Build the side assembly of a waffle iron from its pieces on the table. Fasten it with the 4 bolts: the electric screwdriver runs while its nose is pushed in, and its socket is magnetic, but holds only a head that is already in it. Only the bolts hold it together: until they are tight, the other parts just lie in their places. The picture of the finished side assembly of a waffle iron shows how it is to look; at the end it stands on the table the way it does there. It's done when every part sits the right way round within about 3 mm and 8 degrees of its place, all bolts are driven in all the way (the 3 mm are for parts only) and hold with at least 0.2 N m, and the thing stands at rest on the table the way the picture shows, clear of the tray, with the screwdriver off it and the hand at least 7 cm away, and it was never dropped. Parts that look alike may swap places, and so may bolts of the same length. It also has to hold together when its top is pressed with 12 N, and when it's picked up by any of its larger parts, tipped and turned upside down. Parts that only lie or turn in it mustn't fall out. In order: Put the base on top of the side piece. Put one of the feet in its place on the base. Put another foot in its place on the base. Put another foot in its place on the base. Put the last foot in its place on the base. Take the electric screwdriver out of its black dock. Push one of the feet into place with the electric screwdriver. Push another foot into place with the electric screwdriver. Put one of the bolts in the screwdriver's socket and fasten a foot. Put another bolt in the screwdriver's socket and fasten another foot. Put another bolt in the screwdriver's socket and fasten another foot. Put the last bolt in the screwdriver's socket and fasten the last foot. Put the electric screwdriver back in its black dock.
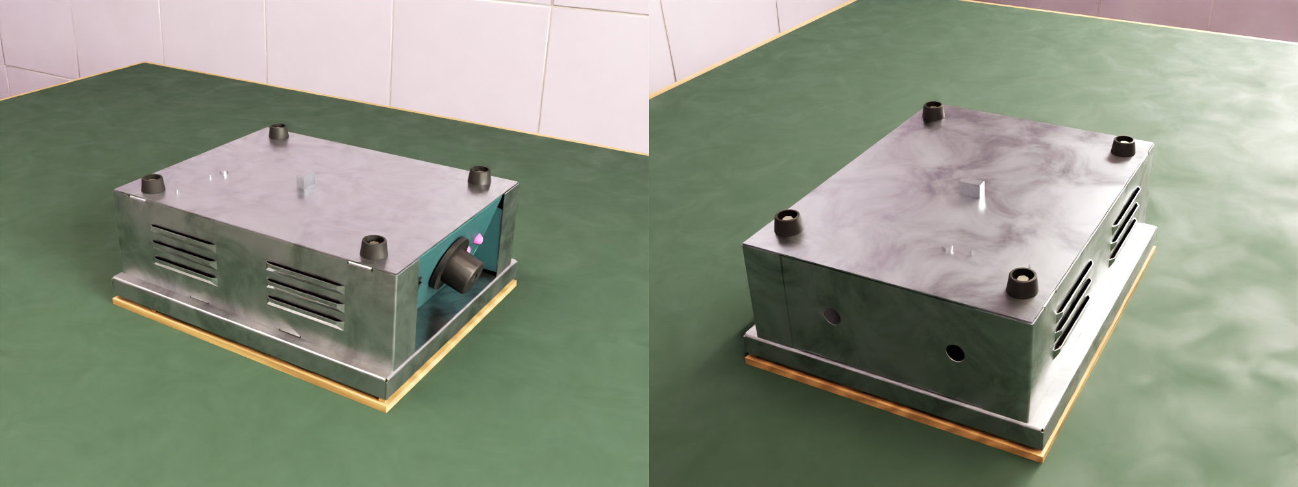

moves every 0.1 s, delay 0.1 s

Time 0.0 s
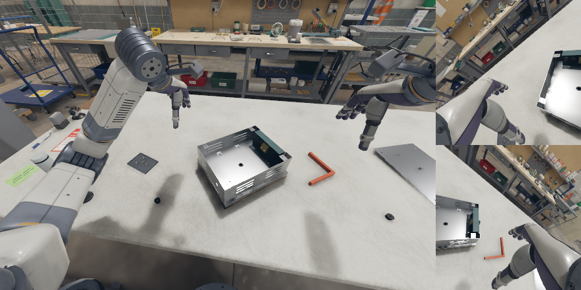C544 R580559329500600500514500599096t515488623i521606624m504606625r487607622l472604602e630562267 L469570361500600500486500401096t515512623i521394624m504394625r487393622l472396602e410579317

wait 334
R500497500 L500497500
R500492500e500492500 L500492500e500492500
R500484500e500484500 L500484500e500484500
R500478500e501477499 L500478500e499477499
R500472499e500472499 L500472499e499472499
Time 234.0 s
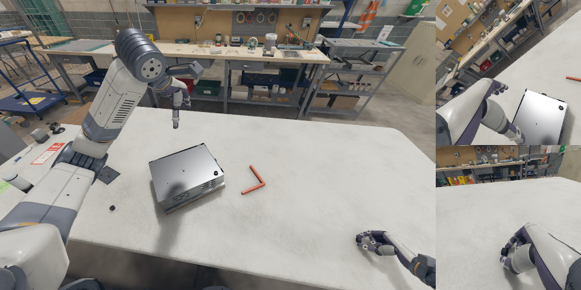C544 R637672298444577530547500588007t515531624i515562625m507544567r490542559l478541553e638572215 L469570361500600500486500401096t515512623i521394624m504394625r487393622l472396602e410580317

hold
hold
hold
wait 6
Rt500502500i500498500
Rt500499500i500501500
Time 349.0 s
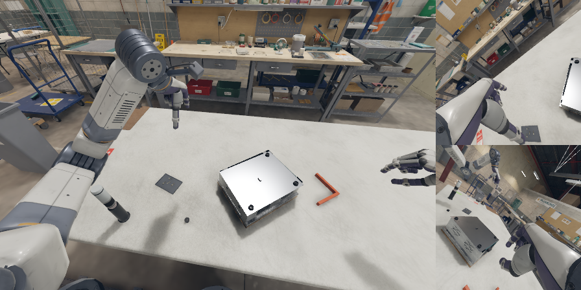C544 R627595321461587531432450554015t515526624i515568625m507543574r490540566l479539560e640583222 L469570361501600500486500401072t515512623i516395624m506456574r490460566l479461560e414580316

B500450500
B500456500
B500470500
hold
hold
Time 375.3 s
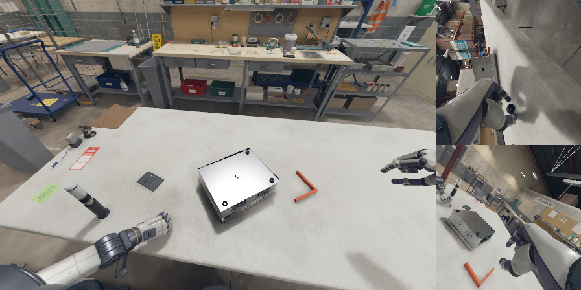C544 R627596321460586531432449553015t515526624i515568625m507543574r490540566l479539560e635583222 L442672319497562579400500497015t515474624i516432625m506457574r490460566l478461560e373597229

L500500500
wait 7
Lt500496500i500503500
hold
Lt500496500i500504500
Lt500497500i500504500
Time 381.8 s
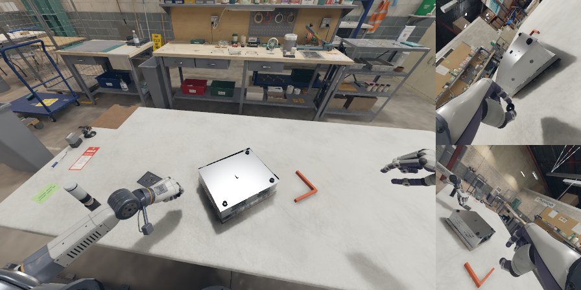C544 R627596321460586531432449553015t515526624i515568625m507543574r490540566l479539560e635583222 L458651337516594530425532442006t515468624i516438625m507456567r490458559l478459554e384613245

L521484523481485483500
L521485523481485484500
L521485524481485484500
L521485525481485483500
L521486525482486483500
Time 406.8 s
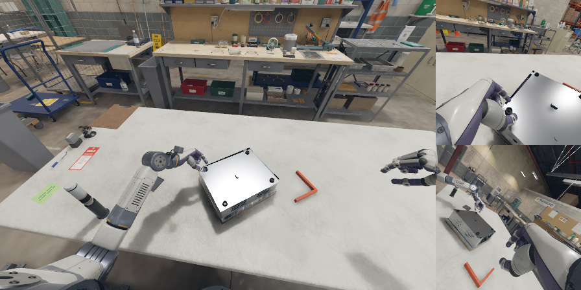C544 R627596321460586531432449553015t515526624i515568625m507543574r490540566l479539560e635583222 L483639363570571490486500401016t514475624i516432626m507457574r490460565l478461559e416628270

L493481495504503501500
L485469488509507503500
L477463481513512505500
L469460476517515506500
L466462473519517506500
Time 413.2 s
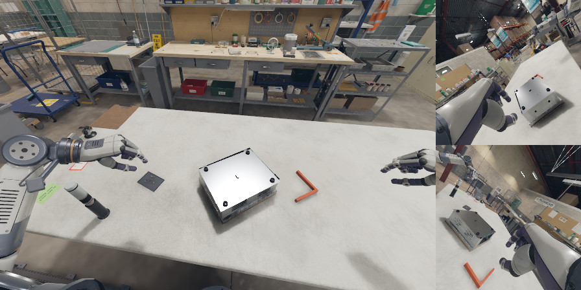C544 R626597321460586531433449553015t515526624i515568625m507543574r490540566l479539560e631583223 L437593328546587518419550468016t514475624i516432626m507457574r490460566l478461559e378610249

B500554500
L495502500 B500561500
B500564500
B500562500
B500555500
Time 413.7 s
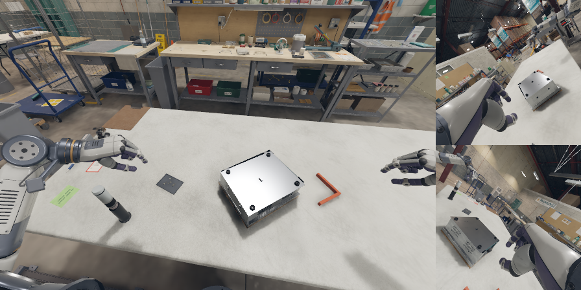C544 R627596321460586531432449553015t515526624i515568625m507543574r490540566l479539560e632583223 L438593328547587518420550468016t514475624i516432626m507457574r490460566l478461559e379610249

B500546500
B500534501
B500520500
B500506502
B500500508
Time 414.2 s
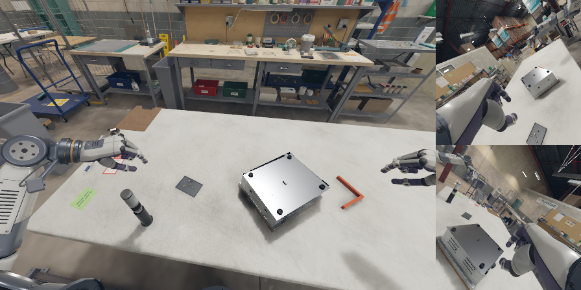C544 R627596321461586531432450554015t515526624i515568625m507543574r490540566l479539560e636583222 L438594328547586518420550468016t514475624i516432626m507457574r490460566l478461559e383610248

B500498519
B500500531
B500500542
B500501551
B500501560
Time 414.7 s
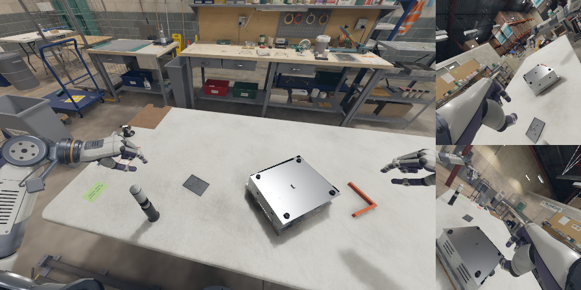C544 R627596321460586531432449553015t515526624i515568625m507543574r490540566l479539560e635583225 L438593328547587518420550467016t514475624i516432626m507457574r490460566l478461559e381610246

B500501567
B500500574
B500500578
B500500581
B500500583
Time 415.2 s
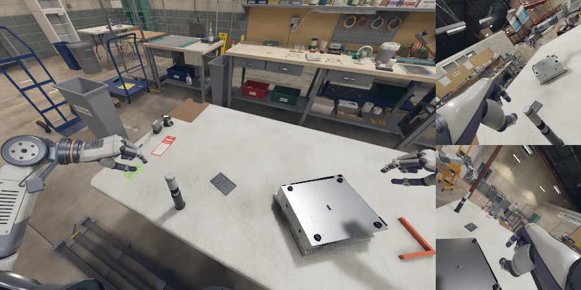C544 R627596321460586531432449553015t515526624i515568625m507543574r490540566l479539560e635583227 L437593328547587518420550467016t514475624i516432626m507457574r490460566l478461559e381610245

B500500584
B500500583
B500500580
B500500574
B500500569
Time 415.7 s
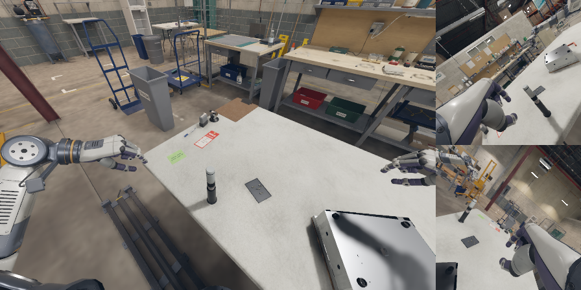C544 R627596321460586531432450553015t515526624i515568625m507543574r490540566l479539560e635583226 L438593328547586518420550467016t514475624i516432626m507457574r490460566l478461559e381610245

B500500562
B500500553
B500500544
B500500535
B500500524
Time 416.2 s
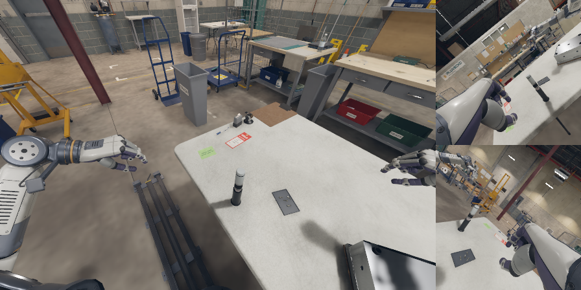C544 R627596321460586531432450553015t515526624i515568625m507543574r490540566l479539560e635583224 L438593328547586518420550468016t514475624i516432626m507457574r490460566l478461559e381610247

B500500512
hold
hold
hold
hold
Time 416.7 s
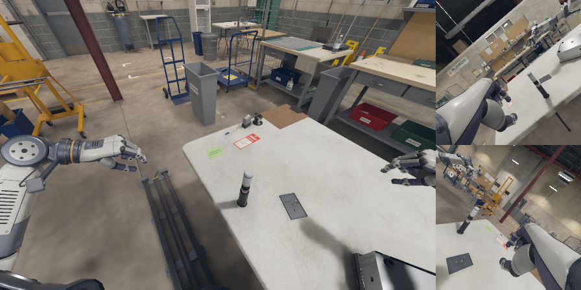C544 R627596321460586531432449553015t515526624i515568625m507543574r490540566l479539560e635583222 L437593328547587518420550468016t514475624i516432626m507457574r490460566l478461559e381610249

hold
hold
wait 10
R493502500503499498500
R481506500507498494500
R466513499512497490500
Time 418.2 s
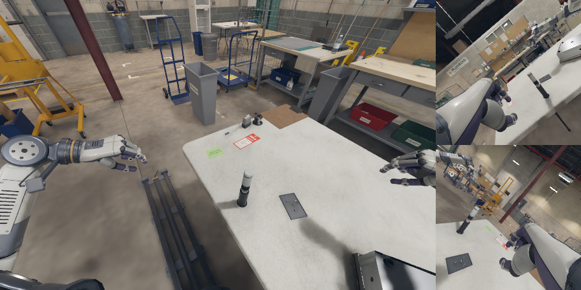C544 R624597321462586534430449551015t515526624i515568625m507543574r490540566l479539560e634585221 L437593328547587518420550468016t514475624i516432626m507457574r490460566l478461559e381610249

R455518498516497487500
R447522497519496485500e479533476
R445523497520496484500
R445523497520496484500
R447523498520496485500
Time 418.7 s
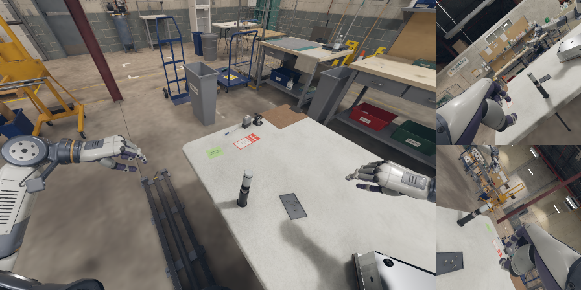C544 R600607321481579558416456532015t515526624i515568625m507543574r490540566l479539560e624600211 L438593328547587518420550468016t514475624i516432626m507457574r490460566l478461559e381610249

R447523498520495485500e475526483
R445523497520495485500
R445522497519495485500
R445520496519496485500
R445520496519496485500
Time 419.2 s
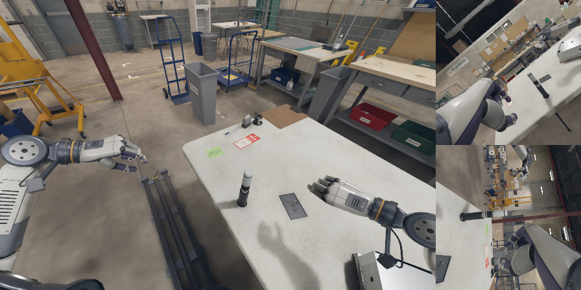C544 R574617320494560580405473513015t515526624i515568625m507543574r490540566l479539560e612612203 L438593328547587518420550468016t514475624i516432626m507457574r490460566l478461559e381610249

R445520496519496485500
R445521497518495485500
R446521497518495485500
R446522497518496486500e463519492
R446522498518496486500
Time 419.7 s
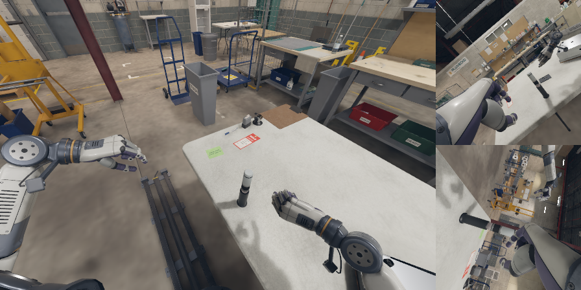C544 R548626319499533595400495501015t515526624i515568625m507543574r490540566l479539560e596622198 L438593328547587518420550468016t514475624i516432626m507457574r490460566l478461559e381610249

R449522499516496488500
R455523501513496489500e477511502
R466521503510497491500
R476518505507498494500
R487512504504499497500
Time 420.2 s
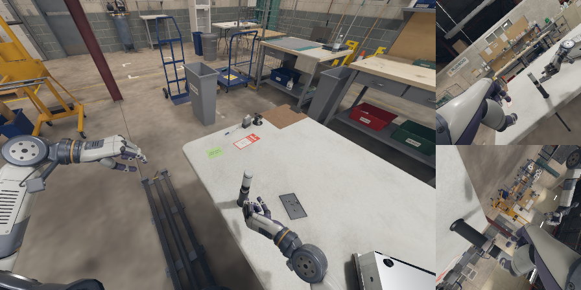C544 R528635320499512599401513497015t515526624i515568625m507543574r490540566l479539560e585627199 L438593328547587518420550468016t514475624i516432626m507457574r490460566l478461559e381610249

R494506502
hold
R500500500
hold
hold
hold
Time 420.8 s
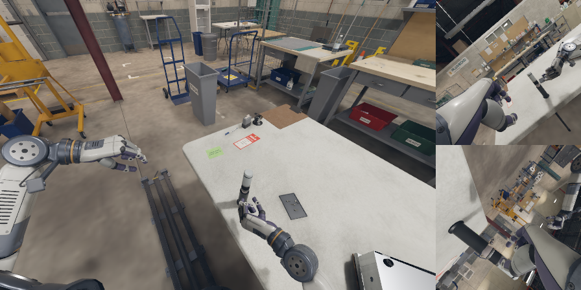C544 R527637320498511599401513497015t515526624i515568625m507543574r490540566l479539560e584628200 L438593328547587518420550468016t514475624i516432626m507457574r490460566l478461559e381610249

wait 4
Rt500498501i500502501m500500501
Rt500491502i500512502m499501512r500499505l500499501
Rt500478502i502521502m498511532r499502526l501497514
Rt500472500i504530499m498539546r498528551l499510538
Rt500472497i505523497m498559536r498557549l494543546
Ri504516496m499551517r499556528l492565526
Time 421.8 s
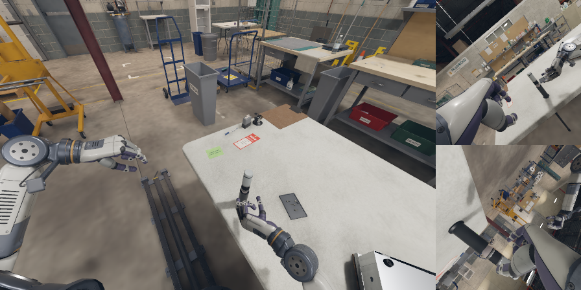C544 R527637320498511599401513497065t515501626i518596627m504566617r489552608l479541589e584628200 L438593328547587518420550468016t514475624i516432626m507457574r490460566l478461559e381610249

Rm500523502r500536505l492553504
Rm500509500r500517498l499525494
Rr500510498l501508496
Rt500499500l501503498
Rl500502499
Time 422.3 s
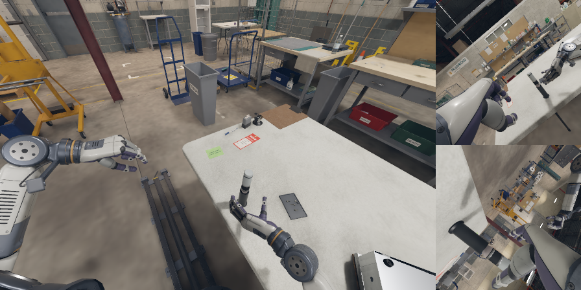C544 R527637320498511599401513497096t515488623i521602625m504606626r488605622l472603603e584628200 L438593328547587518420550468016t514475624i516432626m507457574r490460566l478461559e381610249

hold
hold
hold
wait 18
R500500504
R500500511
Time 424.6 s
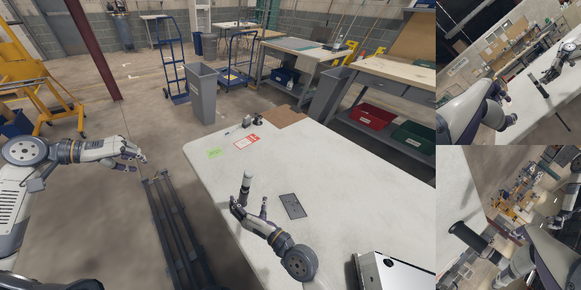C544 R527637321498511599401513497096t515488623i521602625m504606626r488606621l472604602e584628200 L438593328547587518420550468016t514475624i516432626m507457574r490460566l478461559e381610249

R500500521
R500500529500500499500e492511526
R500500534
R499500535e492511533
R499500535e494509534
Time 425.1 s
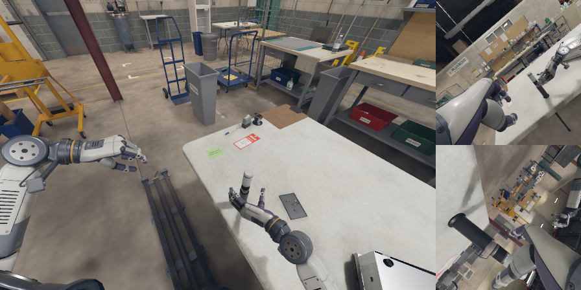C544 R527637332498510599401514497096t515488623i521602625m504606626r488606621l472604602e581632213 L438593328547587518420550468016t514475624i516432626m507457574r490460566l478461559e381610249

R500500535e494507534
R500499533
R500500530
R499500525e497501524
R500500519
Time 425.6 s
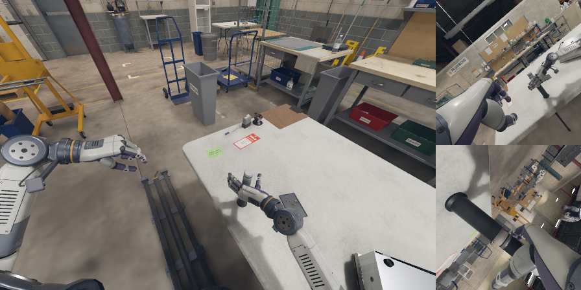C544 R526637348498510599401514497096t515488623i521602625m504606626r488606621l472604602e579634228 L438593328547587518420550468016t514475624i516432626m507457574r490460566l478461559e381610249

R500500512
hold
hold
R500500500
hold
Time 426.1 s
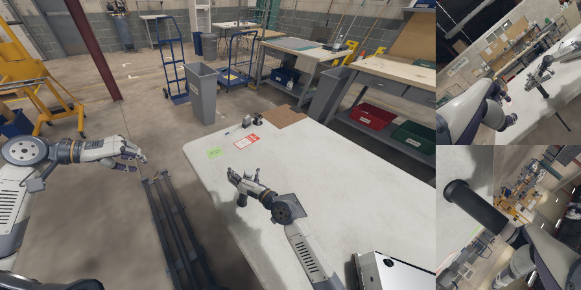C544 R526637353498511599401514497096t515488623i521602625m504606626r488606621l472604602e579634231 L438593328547587518420550468016t514475624i516432626m507457574r490460566l478461559e381610249

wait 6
Rm500496500
Ri498504499m500478496r499485502l501495503
Ri496504498m501451480r500457492l502471507
Ri495503498m502446458r502438465l506442492
Rm502464456r503453447l507442463
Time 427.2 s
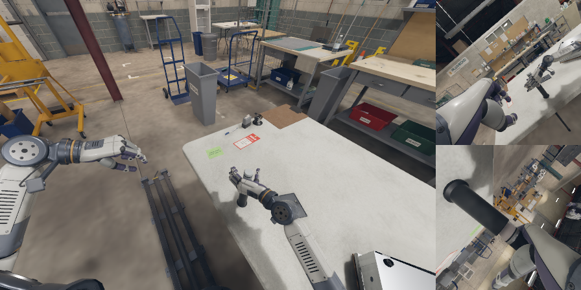C544 R526637353498510599401514497078t515488623i517605624m505557605r488561612l474571609e579634231 L438593328547587518420550468016t514475624i516432626m507457574r490460566l478461559e381610249

Rr502479455l504468454
Rm501497489r501497478l501493467
Rm500500495r500500490l500501486
Rm500500495r500501490l501501486
Rm500500495r500502490l501502485
Rm501499495r500502490l501503484
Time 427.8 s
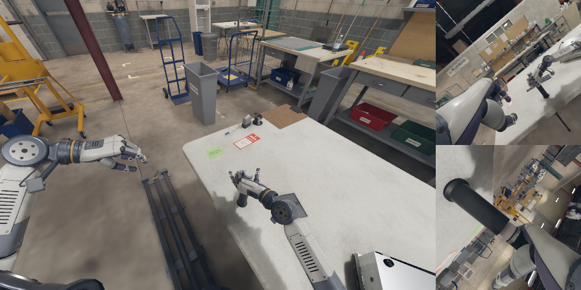C544 R526637353498510599401514497072t515488623i515606623m506544578r490539574l478538572e579634231 L438593328547587518420550468016t514475624i516432626m507457574r490460566l478461559e381610248

R500500499500500500500m501499495r500503489l501503483
Rm501499494r500503488l500504482
Rt500501500i500498501m500500494r500502487
Rt500505501i500488502m500500496r500501490l500502486
Rt500505501m500500497r500501492l501502488
Rt500509501l501502488
Ri500494500
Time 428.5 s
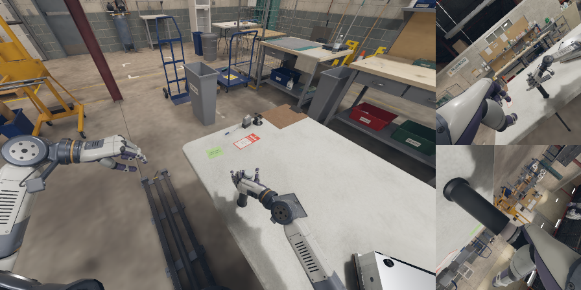C544 R526637353498510600401514497061t515493624i515594625m506543578r490539574l478537572e579634231 L438593328547587518420550468016t514475624i516432626m507457574r490460566l478461559e381610248

Rt500506500i500494500
Rt500505500i500494500
Rt500505500i500494500
Rt500505500i500494500
Rt500505500i500494500
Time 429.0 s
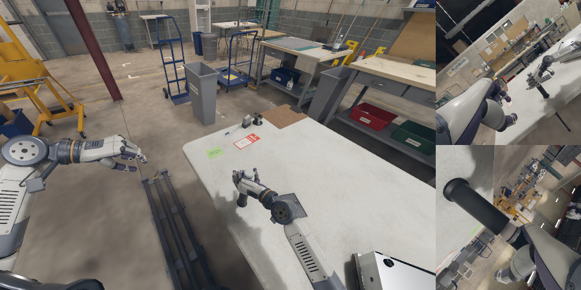C544 R526637353498510600401514497047t515502624i515586625m506543578r490539574l478537572e579634231 L438593328547587518420550468016t514475624i516432626m507457574r490460566l478461559e381610248

Rt500505500i500495500
Rt500505500i500495500
Rt500505500i500495500
Rt500504500i500495500
Rt500504500i500495500
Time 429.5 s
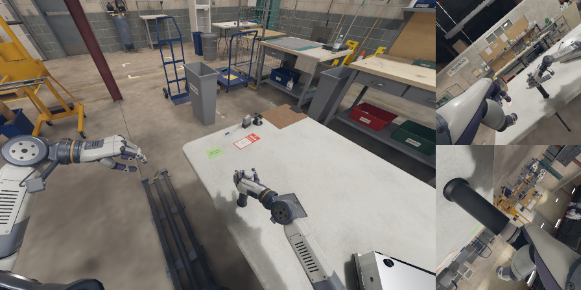C544 R526637353498510600401514497035t515510624i515577625m506543578r490539574l478537572e579634231 L438593328547587518420550468016t514475624i516432626m507457574r490460566l478461559e381610248

Rt500504500i500495500
Rt500504500i500496500
Rt500505500i500496500
Rt500505500i499496500
Rt500505500i499496500
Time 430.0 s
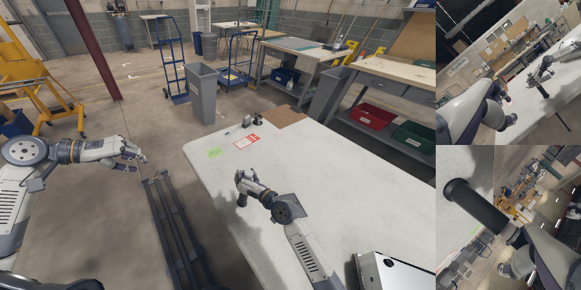C544 R526637353498510600401514497026t515516624i516571625m506543578r490539574l478537572e579634231 L438593328547587518420550468016t514475624i516432626m507457574r490460566l478461559e381610248

Rt500505500i500495500
Rt500505500i500495500
Rt500505500i500495500
Rt500505500i500495500
Rt500505500i501495500
